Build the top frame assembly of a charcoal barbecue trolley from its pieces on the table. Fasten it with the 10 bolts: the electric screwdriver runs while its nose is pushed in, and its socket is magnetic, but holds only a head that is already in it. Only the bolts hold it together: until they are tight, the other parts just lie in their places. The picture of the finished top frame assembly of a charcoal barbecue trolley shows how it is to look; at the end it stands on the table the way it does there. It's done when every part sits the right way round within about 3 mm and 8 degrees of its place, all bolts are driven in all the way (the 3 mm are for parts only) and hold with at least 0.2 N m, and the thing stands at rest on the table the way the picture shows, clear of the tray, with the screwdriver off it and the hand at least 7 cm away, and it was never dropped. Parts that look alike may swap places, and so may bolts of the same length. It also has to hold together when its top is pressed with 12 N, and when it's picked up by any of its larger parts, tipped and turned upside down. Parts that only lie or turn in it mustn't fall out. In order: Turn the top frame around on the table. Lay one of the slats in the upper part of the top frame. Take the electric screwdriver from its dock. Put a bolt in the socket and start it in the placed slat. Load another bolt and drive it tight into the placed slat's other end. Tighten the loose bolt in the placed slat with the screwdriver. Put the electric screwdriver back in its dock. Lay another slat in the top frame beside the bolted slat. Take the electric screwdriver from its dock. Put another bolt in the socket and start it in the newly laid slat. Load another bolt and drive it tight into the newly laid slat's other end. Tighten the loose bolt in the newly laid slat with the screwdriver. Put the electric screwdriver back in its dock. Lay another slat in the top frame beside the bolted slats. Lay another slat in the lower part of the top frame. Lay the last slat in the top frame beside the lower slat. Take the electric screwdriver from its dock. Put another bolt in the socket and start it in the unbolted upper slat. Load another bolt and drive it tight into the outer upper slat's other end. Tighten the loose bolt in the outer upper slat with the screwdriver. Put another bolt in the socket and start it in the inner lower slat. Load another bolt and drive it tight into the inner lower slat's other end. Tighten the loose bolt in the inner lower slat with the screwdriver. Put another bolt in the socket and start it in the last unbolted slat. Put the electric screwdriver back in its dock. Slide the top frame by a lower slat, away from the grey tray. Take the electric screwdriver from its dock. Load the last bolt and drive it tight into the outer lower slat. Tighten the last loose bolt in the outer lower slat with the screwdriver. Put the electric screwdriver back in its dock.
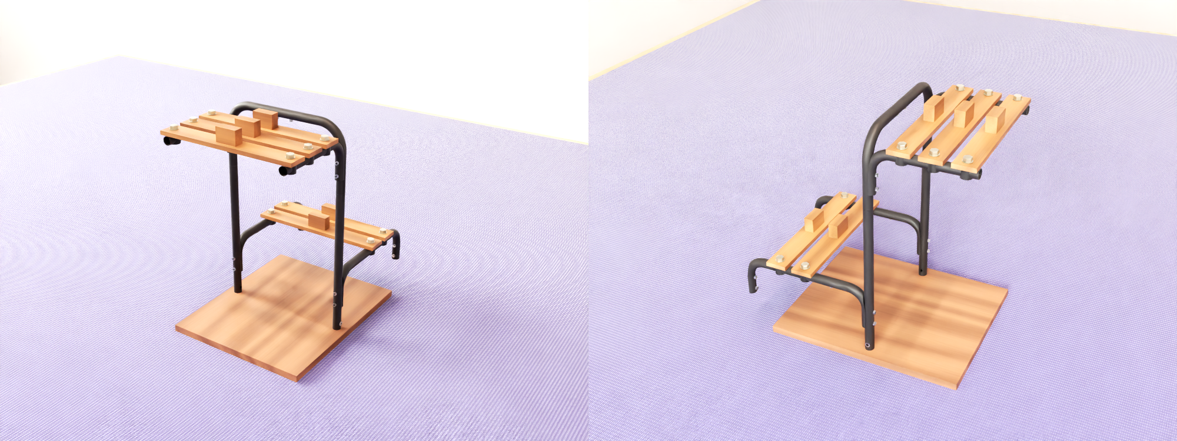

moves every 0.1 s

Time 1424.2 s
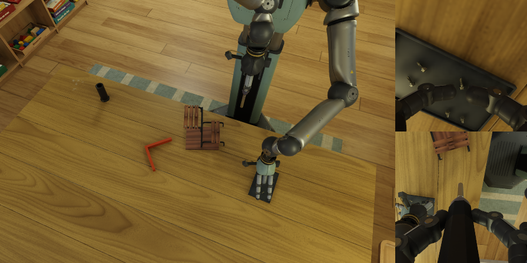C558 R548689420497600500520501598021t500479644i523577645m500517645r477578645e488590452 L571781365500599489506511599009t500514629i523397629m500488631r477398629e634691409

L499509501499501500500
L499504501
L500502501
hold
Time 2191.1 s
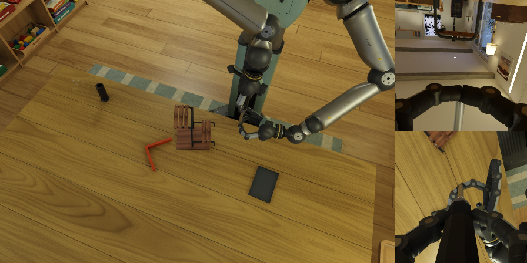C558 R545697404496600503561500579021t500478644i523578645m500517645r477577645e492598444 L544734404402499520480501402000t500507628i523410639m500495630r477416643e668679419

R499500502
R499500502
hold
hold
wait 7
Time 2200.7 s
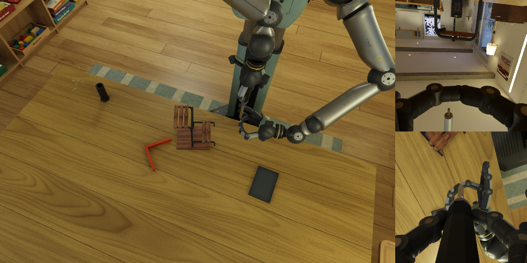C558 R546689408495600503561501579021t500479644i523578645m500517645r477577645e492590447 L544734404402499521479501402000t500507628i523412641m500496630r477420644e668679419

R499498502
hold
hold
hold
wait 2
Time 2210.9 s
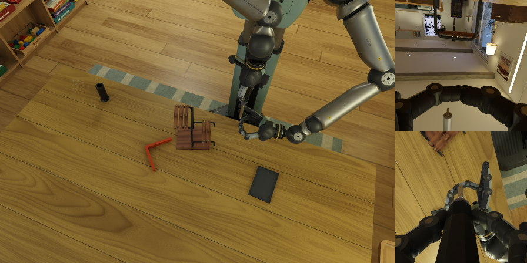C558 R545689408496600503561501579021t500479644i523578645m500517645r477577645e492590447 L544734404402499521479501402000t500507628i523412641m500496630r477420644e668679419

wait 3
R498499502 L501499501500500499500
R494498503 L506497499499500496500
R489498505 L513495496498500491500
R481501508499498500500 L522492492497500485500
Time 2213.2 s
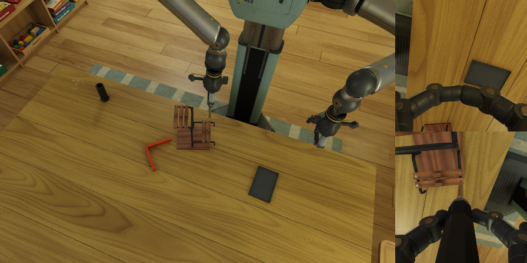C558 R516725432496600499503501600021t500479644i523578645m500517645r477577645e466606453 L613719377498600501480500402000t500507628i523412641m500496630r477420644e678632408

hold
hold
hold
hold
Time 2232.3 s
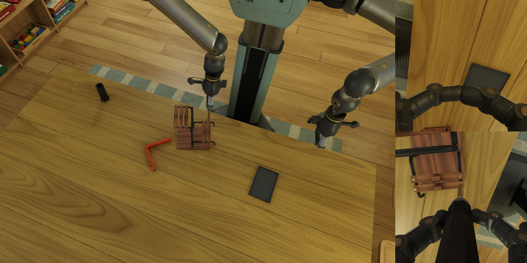C558 R515730432496600500503501600021t500479644i523578645m500517645r477577645e464612453 L613719377500600500481500402000t500507628i523412641m500496630r477420644e677631407

hold
hold
hold
hold
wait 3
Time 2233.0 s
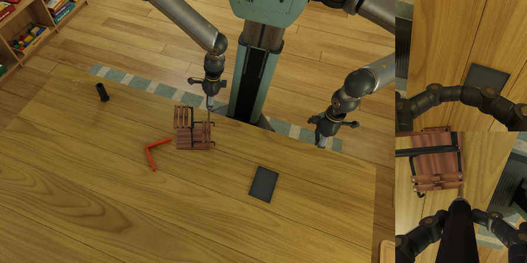C558 R515730432496600500503501600021t500479644i523578645m500517645r477577645e464612453 L613719377500600500481500402000t500507628i523412641m500496630r477420644e677631407

hold
hold
R499499501
R499500501
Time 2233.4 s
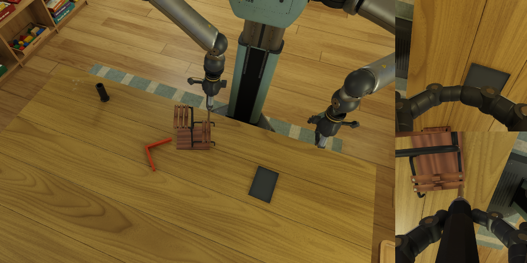C558 R515730432496600500503501600021t500479644i523578645m500517645r477577645e464612453 L613719377500600500481500402000t500507628i523412641m500496630r477420644e677631407

R499500502
R500500502
R500500502
hold
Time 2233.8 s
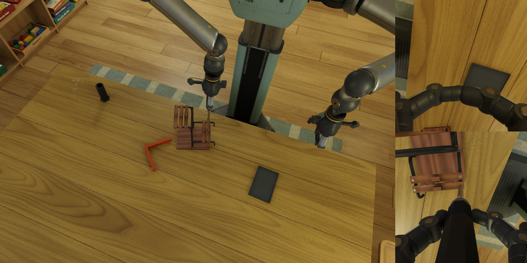C558 R515731432496600500503501600021t500479644i523578645m500517645r477577645e464613453 L613719377500600500481500402000t500507628i523412641m500496630r477420644e677631407

R499500501
hold
R500500502
R500500502
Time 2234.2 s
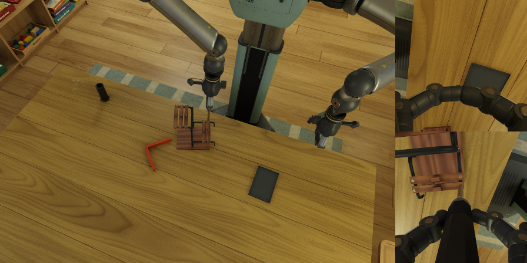C558 R515731432496600500503501600021t500479644i523578645m500517645r477577645e464613453 L613719377500600500481500402000t500507628i523412641m500496630r477420644e677631407

hold
hold
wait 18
R499499500
R499499499
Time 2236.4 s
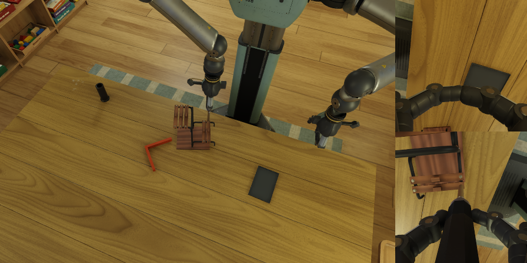C558 R515731432496600500503500600021t500479644i523578645m500517645r477577645e464613453 L613719377500600500481500402000t500507628i523412641m500496630r477420644e677631407

R499499499
hold
R499500501
R499501501
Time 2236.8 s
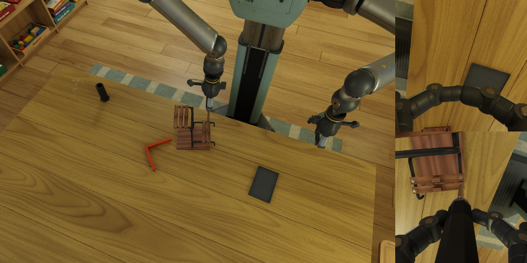C558 R515732431496600500503500600021t500479644i523578645m500517645r477577645e464614452 L613719377500600500481500402000t500507628i523412641m500496630r477420644e677631407

R500501501
R500501501
hold
hold
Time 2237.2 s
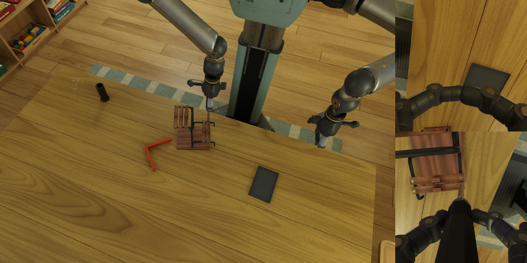C558 R515732431495600500503500600021t500479644i523578645m500517645r477577645e464614452 L613719377500600500481500402000t500507628i523412641m500496630r477420644e677631407

hold
hold
hold
hold
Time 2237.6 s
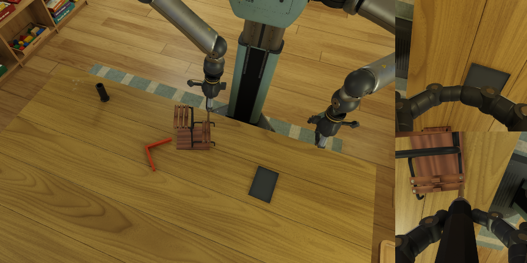C558 R515732431495600500503500600021t500479644i523578645m500517645r477577645e464614452 L613719377500600500481500402000t500507628i523412641m500496630r477420644e677631407

hold
hold
hold
hold
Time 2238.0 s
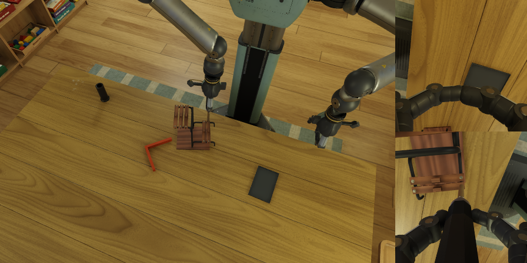C558 R515732431495600500503500600021t500479644i523578645m500517645r477577645e464614452 L613719377500600500481500402000t500507628i523412641m500496630r477420644e677631407

hold
hold
hold
hold
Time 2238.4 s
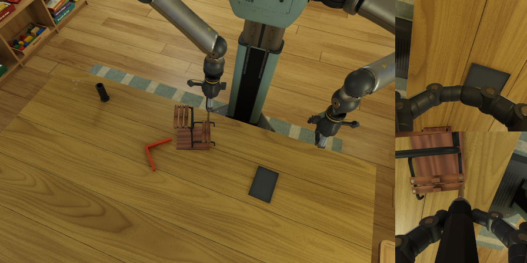C558 R515732431495600500503500600021t500479644i523578645m500517645r477577645e464614452 L613719377500600500481500402000t500507628i523412641m500496630r477420644e677631407

hold
hold
hold
hold
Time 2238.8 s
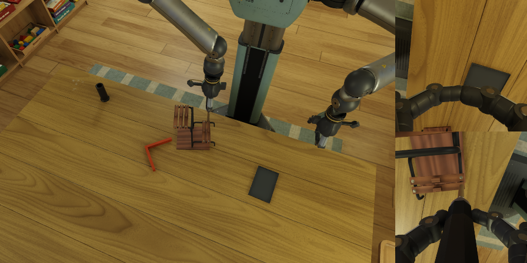C558 R515732431495600500503500600021t500479644i523578645m500517645r477577645e464614452 L613719377500600500481500402000t500507628i523412641m500496630r477420644e677631407

hold
hold
hold
hold
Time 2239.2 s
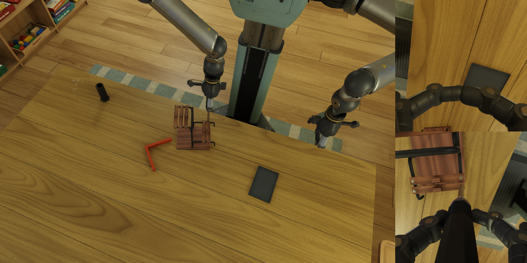C558 R515732431496600500503500600021t500479644i523578645m500517645r477577645e464614452 L613719377500600500481500402000t500507628i523412641m500496630r477420644e677631407

hold
hold
hold
hold
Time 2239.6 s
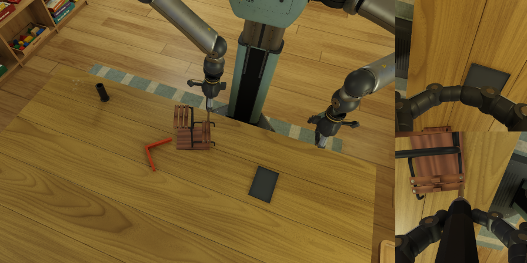C558 R515732431496600500503500600021t500479644i523578645m500517645r477577645e464614452 L613719377500600500481500402000t500507628i523412641m500496630r477420644e677631407

hold
hold
hold
hold
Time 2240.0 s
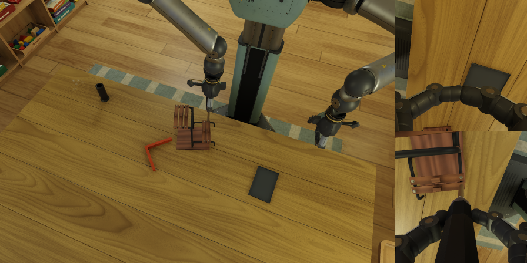C558 R515732431496600500503500600021t500479644i523578645m500517645r477577645e464614452 L613719377500600500481500402000t500507628i523412641m500496630r477420644e677631407

hold
hold
hold
hold
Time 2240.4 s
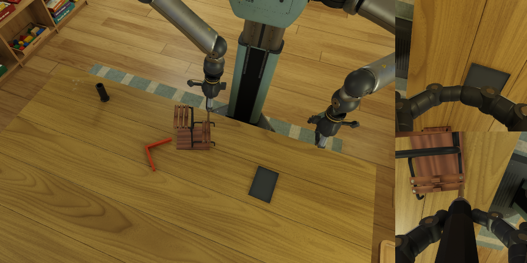C558 R515732431496600500503500600021t500479644i523578645m500517645r477577645e464614452 L613719377500600500481500402000t500507628i523412641m500496630r477420644e677631407

R499498501
R499496501
R501496501
hold
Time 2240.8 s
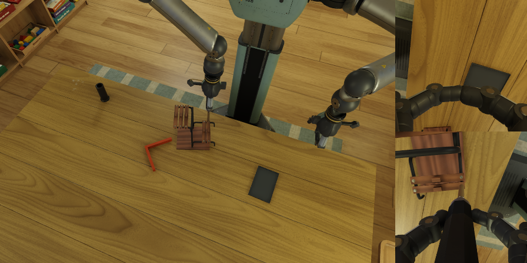C558 R515731431496600500503500600021t500479644i523578645m500517645r477577645e464613452 L613719377500600500481500402000t500507628i523412641m500496630r477420644e677631407

R501500501
R501502501
R500502501
hold
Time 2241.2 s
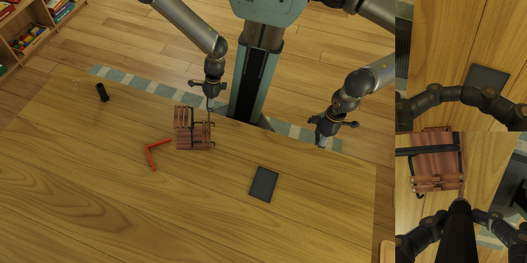C558 R515732431496600500503500600021t500479644i523578645m500517645r477577645e465614452 L613719377500600500481500402000t500507628i523412641m500496630r477420644e677631407

hold
hold
hold
hold
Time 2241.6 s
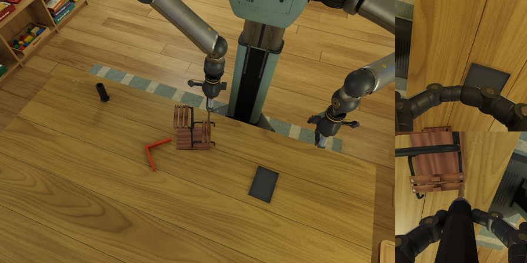C558 R515732431496600500503500600021t500479644i523578645m500517645r477577645e465614452 L613719377500600500481500402000t500507628i523412641m500496630r477420644e677631407

hold
hold
hold
hold
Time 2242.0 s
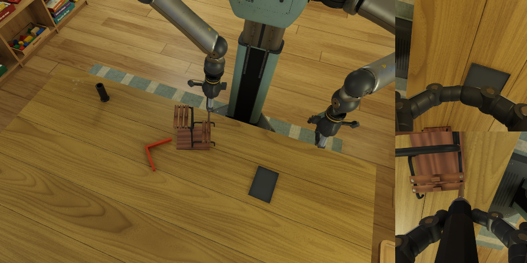C558 R515732431496600500503500600021t500479644i523578645m500517645r477577645e465614452 L613719377500600500481500402000t500507628i523412641m500496630r477420644e677631407

hold
hold
hold
hold
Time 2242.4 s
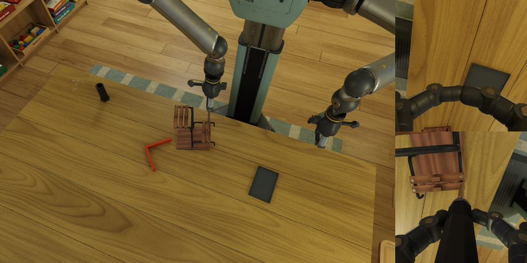C558 R515732431496600500503500600021t500479644i523578645m500517645r477577645e465614452 L613719377500600500481500402000t500507628i523412641m500496630r477420644e677631407

hold
hold
hold
hold
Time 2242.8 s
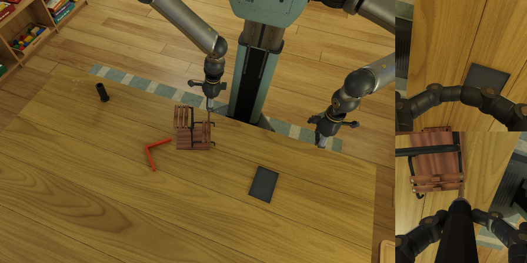C558 R515732431496600500503500600021t500479644i523578645m500517645r477577645e465614452 L613719377500600500481500402000t500507628i523412641m500496630r477420644e677631407

hold
hold
hold
hold
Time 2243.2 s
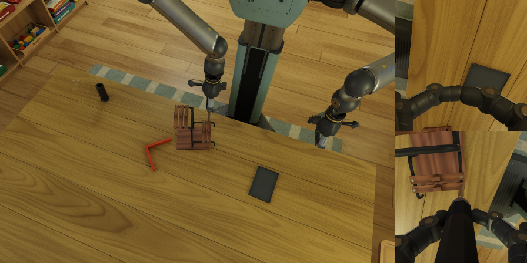C558 R515732431496600500503500600021t500479644i523578645m500517645r477577645e465614452 L613719377500600500481500402000t500507628i523412641m500496630r477420644e677631407

hold
hold
hold
hold
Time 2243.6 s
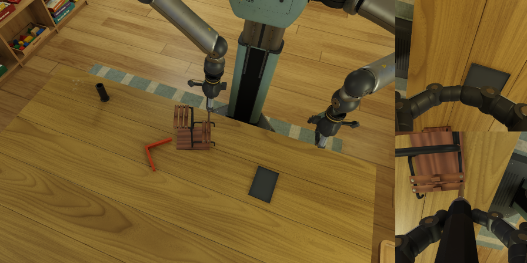C558 R515732431496600500503500600021t500479644i523578645m500517645r477577645e465614452 L613719377500600500481500402000t500507628i523412641m500496630r477420644e677631407

hold
hold
hold
hold
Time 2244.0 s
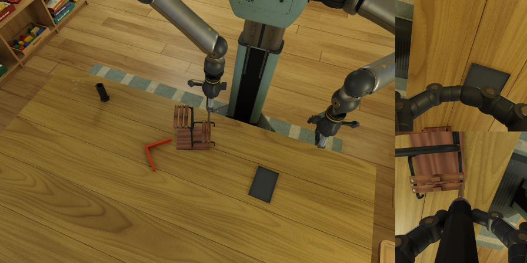C558 R515732431496600500503500600021t500479644i523578645m500517645r477577645e465614452 L613719377500600500481500402000t500507628i523412641m500496630r477420644e677631407

hold
hold
hold
hold
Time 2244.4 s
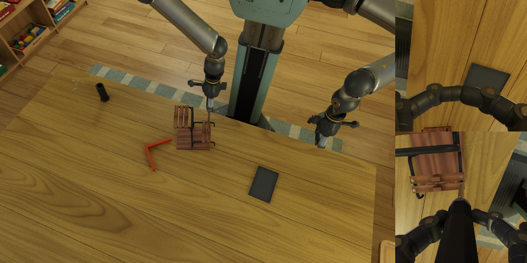C558 R515732431496600500503500600021t500479644i523578645m500517645r477577645e465614452 L613719377500600500481500402000t500507628i523412641m500496630r477420644e677631407

hold
hold
hold
hold
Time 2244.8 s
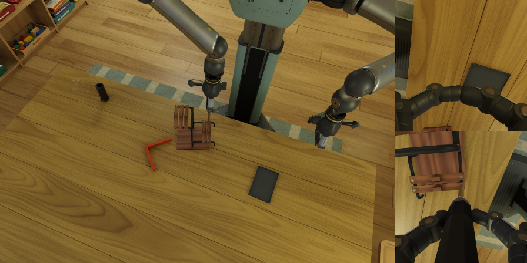C558 R515732431496600500503500600021t500479644i523578645m500517645r477577645e465614452 L613719377500600500481500402000t500507628i523412641m500496630r477420644e677631407

hold
hold
hold
hold
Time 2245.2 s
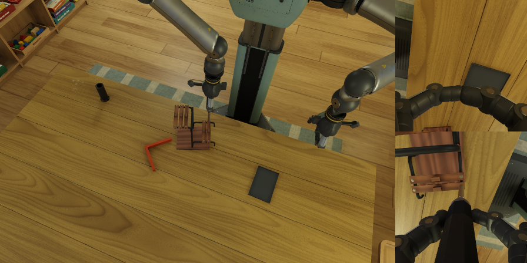C558 R515732431496600500503500600021t500479644i523578645m500517645r477577645e465614452 L613719377500600500481500402000t500507628i523412641m500496630r477420644e677631407

hold
R499498502
R499496502
hold
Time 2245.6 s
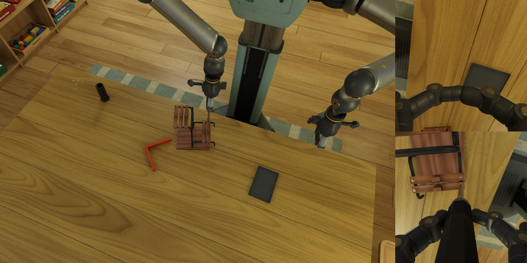C558 R515732431496600500503500600021t500479644i523578645m500517645r477577645e464614452 L613719377500600501481500402000t500507628i523412641m500496630r477420644e677631407

hold
R500500502
R500501502
R499501502
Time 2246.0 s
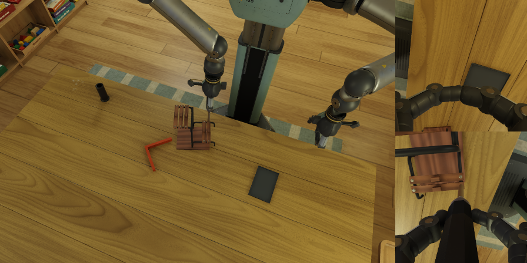C558 R515732431496600500503500600021t500479644i523578645m500517645r477577645e464614452 L613719377500600500481500402000t500507628i523412641m500496630r477420644e677631407

hold
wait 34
R500499501
R500497501
hold
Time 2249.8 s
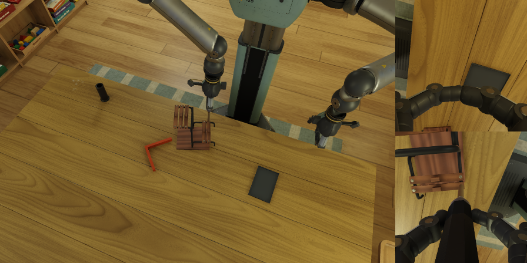C558 R515732431496600500503501600021t500479644i523578645m500517645r477577645e464614452 L613719377500600500481500402000t500507628i523412641m500496630r477420644e677631407

R500497501
R499498501
R499500501
hold
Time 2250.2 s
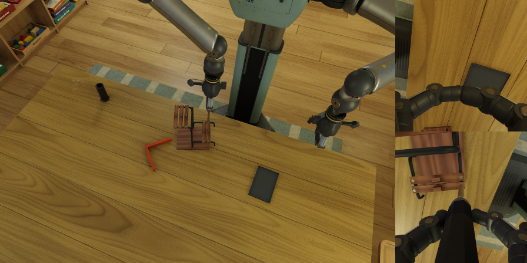C558 R515732431496600500503500600021t500479644i523578645m500517645r477577645e464614452 L613719377500600500481500402000t500507628i523412641m500496630r477420644e677631407

hold
hold
R500499502
hold
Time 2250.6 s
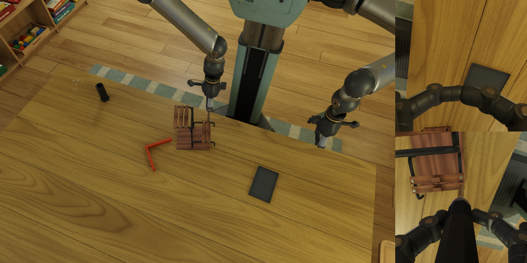C558 R515732431496600500503500600021t500479644i523578645m500517645r477577645e464614452 L613719377500600500481500402000t500507628i523412641m500496630r477420644e677631407

hold
R499499501
hold
hold
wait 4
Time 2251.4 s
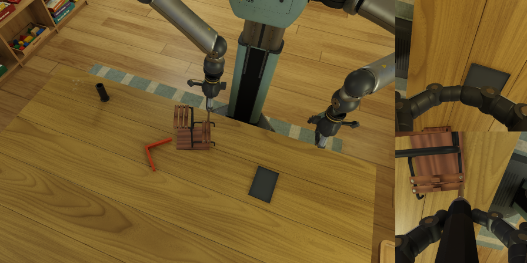C558 R515732431496600500503501600021t500479644i523578645m500517645r477577645e464614452 L613719377500600500481500402000t500507628i523412641m500496630r477420644e677631407

R500500501m500472485
hold
hold
hold
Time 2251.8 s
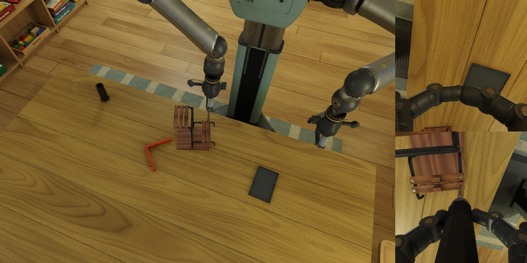C558 R515732431496600500503501600021t500479644i523578645m500517645r477577645e464614452 L613719377500600500481500402000t500507628i523412641m500496630r477420644e677631407

hold
hold
hold
hold
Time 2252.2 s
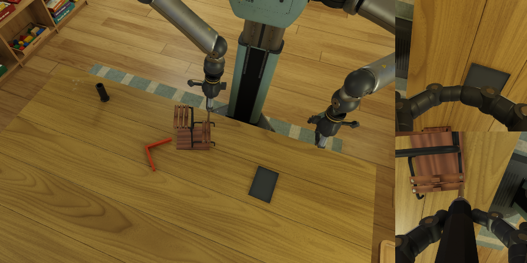C558 R515732431496600500503500600021t500479644i523578645m500517645r477577645e464614452 L613719377500600500481500402000t500507628i523412641m500496630r477420644e677631407

hold
hold
hold
hold
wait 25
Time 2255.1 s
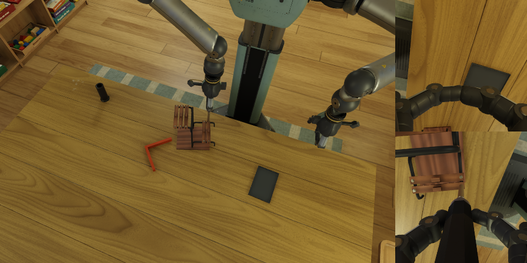C558 R515732431496600500503500600021t500479644i523578645m500517645r477577645e464614452 L613719377500600500481500402000t500507628i523412641m500496630r477420644e677631407

hold
hold
Rm500472486
hold
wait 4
